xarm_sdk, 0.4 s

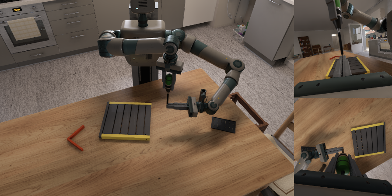R 551 164 318, 0 0 -100, -34 -94 0, 37. L 550 172 164, 0 -100 4, -100 0 0, 2. Base. Camera 1431 92 1114, -70 -4 -71, -4 100 -2
right.set_servo_cartesian([551.2, 163.7, 318.3, -179.8, 0.1, -20.0])
right.set_gripper_position(244)
left.set_servo_cartesian([550.4, 172.2, 164.2, 0.9, -87.5, 89.0])
left.set_gripper_position(11)
base.move(0.0, 0.0, 0.0)

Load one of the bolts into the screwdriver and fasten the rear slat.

right.set_servo_cartesian([550.9, 163.6, 318.5, -179.9, 0.1, -20.0])
right.set_gripper_position(177)
left.set_servo_cartesian([550.6, 172.5, 173.6, 0.6, -87.3, 89.3])
left.set_gripper_position(2)
